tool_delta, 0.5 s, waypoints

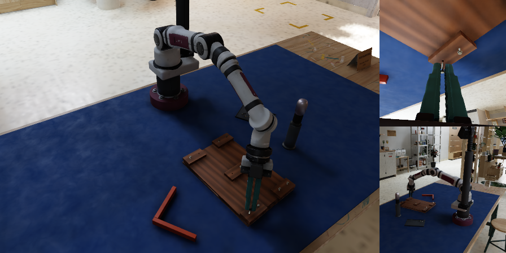R 176 688 463, -8 88 -47, 97 -4 -25, 6. Camera 741, 0 65 76, 100 -1 0

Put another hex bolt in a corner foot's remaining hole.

R504499505500500500494
